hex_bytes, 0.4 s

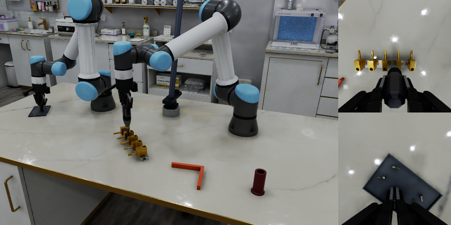R -741 645 1565, -6 99 -8, -74 1 67, 3. L -188 501 1199, 1 100 0, -45 0 89, 34. Camera 674, 0 39 92, 100 -1 0

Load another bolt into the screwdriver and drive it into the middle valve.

7F18027CE800800800FC97FD8017F7800800800FFF
